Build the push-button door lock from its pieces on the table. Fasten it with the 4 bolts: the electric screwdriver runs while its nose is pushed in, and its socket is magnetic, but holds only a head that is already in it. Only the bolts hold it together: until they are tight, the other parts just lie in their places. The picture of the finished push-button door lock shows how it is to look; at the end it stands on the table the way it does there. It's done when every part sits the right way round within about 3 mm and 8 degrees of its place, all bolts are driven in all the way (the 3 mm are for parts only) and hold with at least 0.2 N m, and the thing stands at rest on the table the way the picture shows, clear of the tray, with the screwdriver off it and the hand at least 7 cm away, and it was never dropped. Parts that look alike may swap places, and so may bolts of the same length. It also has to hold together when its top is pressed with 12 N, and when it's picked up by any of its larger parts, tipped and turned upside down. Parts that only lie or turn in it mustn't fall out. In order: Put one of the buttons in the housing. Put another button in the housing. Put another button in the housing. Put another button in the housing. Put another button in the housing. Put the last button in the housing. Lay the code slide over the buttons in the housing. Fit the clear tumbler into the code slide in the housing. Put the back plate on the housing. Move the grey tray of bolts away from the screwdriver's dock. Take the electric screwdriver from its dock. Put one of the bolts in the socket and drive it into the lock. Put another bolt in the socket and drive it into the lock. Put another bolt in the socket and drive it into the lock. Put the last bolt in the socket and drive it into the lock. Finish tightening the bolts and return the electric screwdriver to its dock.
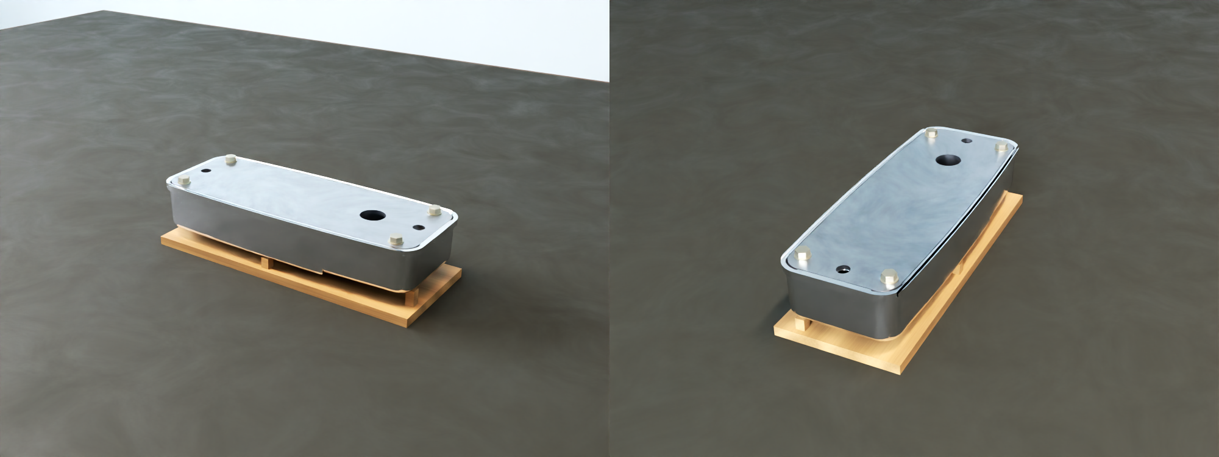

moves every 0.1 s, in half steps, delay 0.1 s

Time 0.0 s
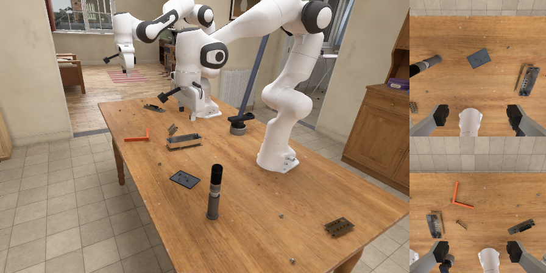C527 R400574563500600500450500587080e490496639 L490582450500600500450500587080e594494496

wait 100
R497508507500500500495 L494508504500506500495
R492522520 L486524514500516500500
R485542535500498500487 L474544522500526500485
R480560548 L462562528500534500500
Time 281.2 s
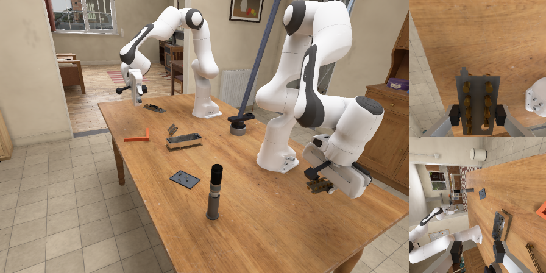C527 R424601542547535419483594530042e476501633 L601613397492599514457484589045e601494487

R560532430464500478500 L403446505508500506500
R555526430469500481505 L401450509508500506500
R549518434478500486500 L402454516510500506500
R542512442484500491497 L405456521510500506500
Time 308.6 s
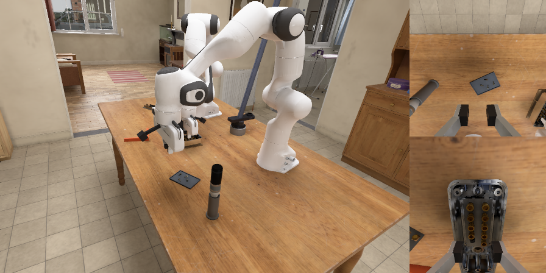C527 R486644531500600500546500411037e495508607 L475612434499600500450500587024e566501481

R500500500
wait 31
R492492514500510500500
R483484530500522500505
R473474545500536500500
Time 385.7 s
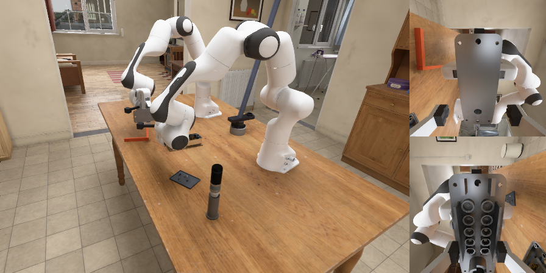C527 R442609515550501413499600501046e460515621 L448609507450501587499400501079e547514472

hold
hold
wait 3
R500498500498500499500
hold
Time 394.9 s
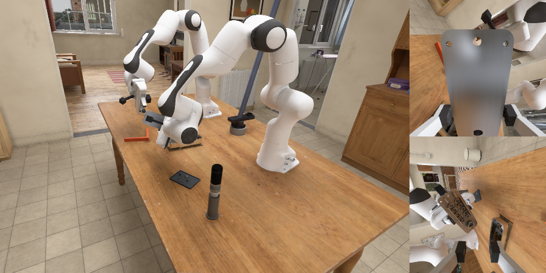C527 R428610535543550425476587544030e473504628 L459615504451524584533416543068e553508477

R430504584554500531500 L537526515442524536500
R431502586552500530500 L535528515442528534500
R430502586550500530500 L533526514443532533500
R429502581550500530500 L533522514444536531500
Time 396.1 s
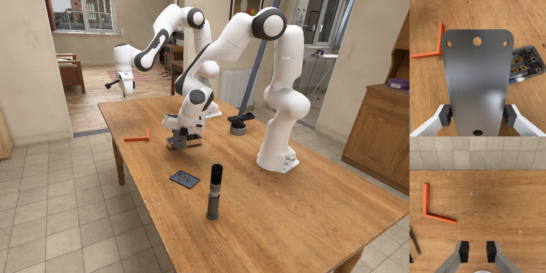C527 R392612578500600499450501587023e478500633 L479631512474584548596523513068e562501494

L525516508458558508500
L523516507459560505500
L519514506462562502500
L519514506466564499500
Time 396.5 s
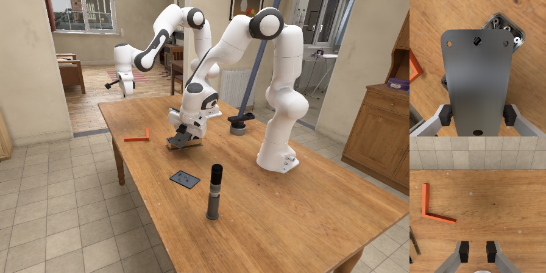C527 R392612577500600500450500587023e478500633 L483635514483594531591527469068e562501497

L520512504468562498500
L518510503472560495500
L514506504476552494500
L511504500481540494500
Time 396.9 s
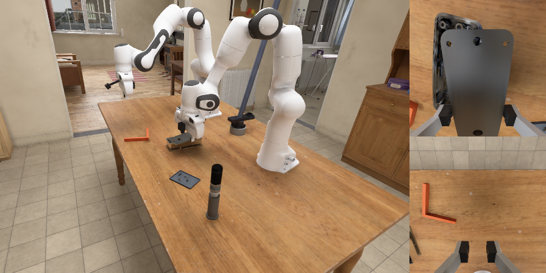C527 R392612577500600500450500587023e478500633 L488638515496600509561509422068e562501499

L508502501488524497500
hold
hold
hold
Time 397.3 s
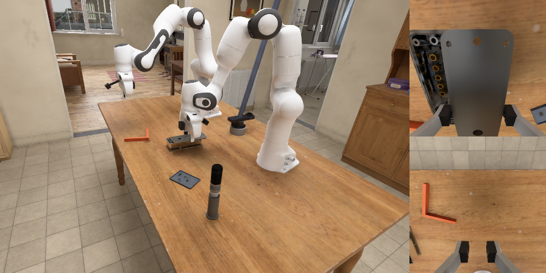C527 R392612577500600500450500587023e478500633 L490639515500600500545500411068e562501500

hold
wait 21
L494498510
L487500525
L483502536
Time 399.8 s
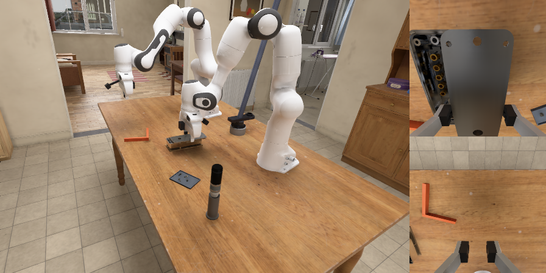C527 R392612577500600500450500587023e478500633 L489639516500600500545500411068e561501500

L479502541500500500500
L479504539
L481506535
L487510525
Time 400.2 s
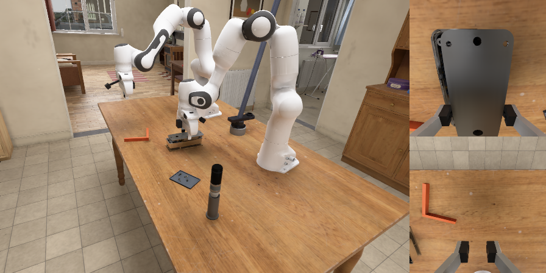C527 R392612577500600500450500587023e478500633 L485641524500600500545500411068e557504503

L492512514500500500500
L497514507
L499514502
L500514500
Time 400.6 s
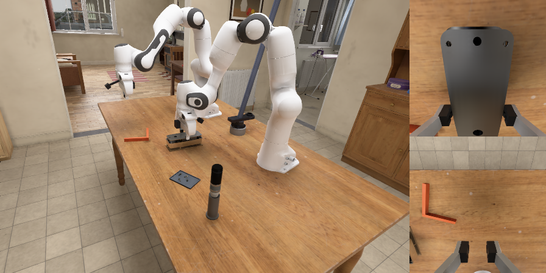C527 R392612577500600500450500587023e478500633 L483644528500600499545499411068e553506504

L500512500
L500506500
hold
hold
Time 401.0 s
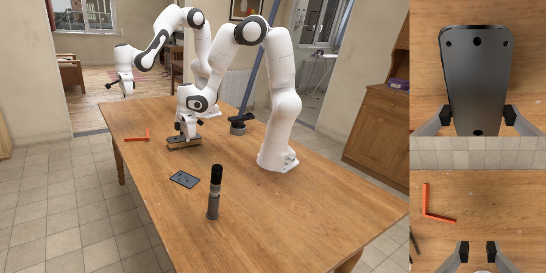C527 R392612577500600500450500587023e478500633 L483647528500600500545499411068e551507504

hold
Le497500477
L500498500
L500500500
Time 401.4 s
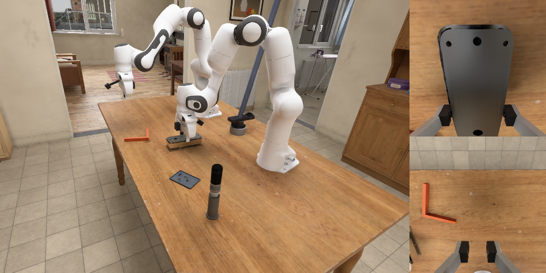C527 R392612577500600500450500587023e478500633 L483646528500600499545499411068e551507503

L501502503
L500502500
L500502500
L498502499
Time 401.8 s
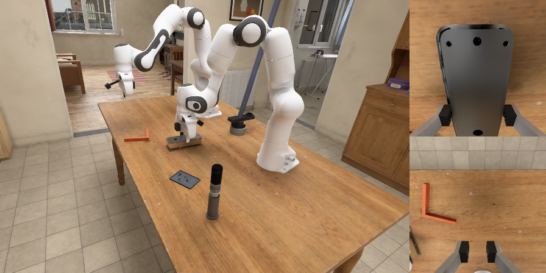C527 R392612577500600500450500587023e478500633 L483647528500600500545500411068e550508502

L500504500
L500506500
L500500500500500500500
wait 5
L500500500500500500514
L500500500498500499504
hold
hold
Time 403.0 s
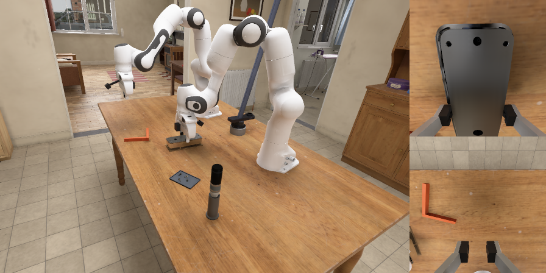C527 R392612577500600500450500587023e478500633 L483647528500600500545500411068e550508502

hold
L500500500
hold
L499498502
L498498504
L498500506
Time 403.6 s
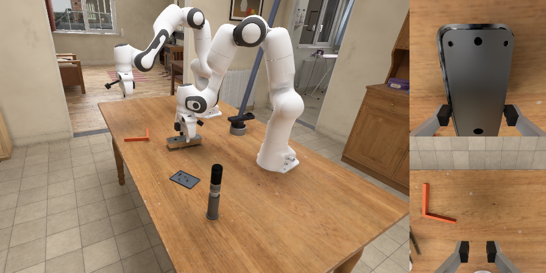C527 R392612577500600500450500587023e478500633 L483647528500600499545499411072e550508502

L500500504
L500500504
L502500505
L502500505
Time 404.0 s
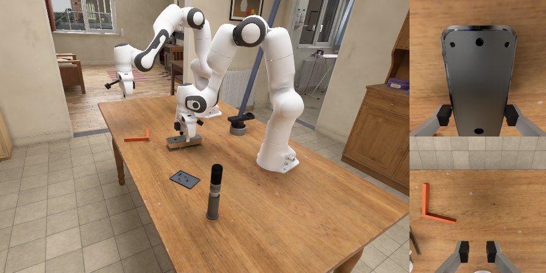C527 R392612577500600500450500587023e478500633 L483647529500600499545499411072e550508502

L502500505
L502498505
L504498506502500501497
L502494505
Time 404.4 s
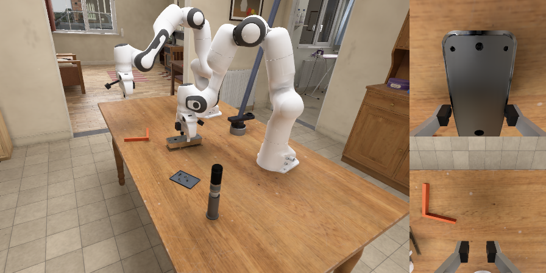C527 R392612577500600500450500587023e478500633 L484647530501600499545499411072e550508502

L498492504500500500481
L497492503
L501498498
hold
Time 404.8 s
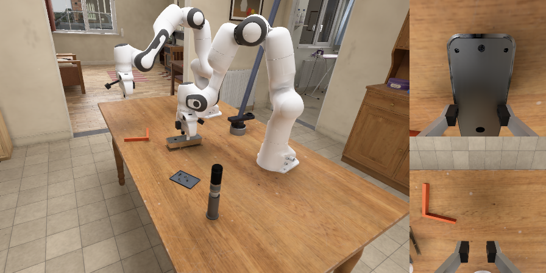C527 R392612577500600500450500587023e478500633 L484646530500600499545499411053e551507502

L500500500
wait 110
L500500500500500500482
hold
L499500497500500500464
hold
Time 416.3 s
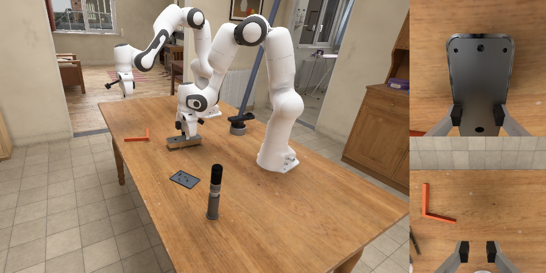C527 R392612577500600500450500587023e478500633 L484646530500600499545499411042e551507502

L499502497500500500472
L499502497
L500502496
hold
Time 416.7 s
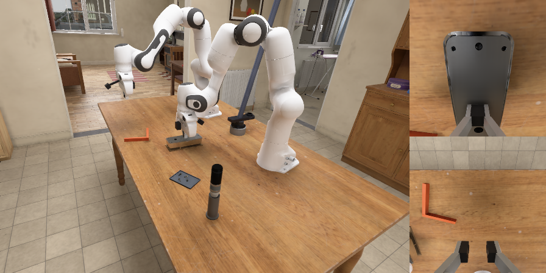C527 R392612577500600500450500587023e478500633 L484646530500600499545499411000e551507502

L500502500
L500504500
L500504500
L500502500
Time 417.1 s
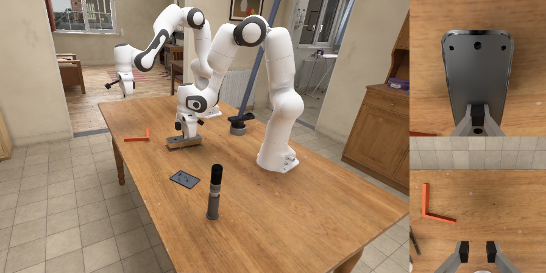C527 R392612577500600500450500587023e478500633 L484647529500600499545499411000e550508502

L500504500
hold
L500506500
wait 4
Le487506469
L500504500
hold
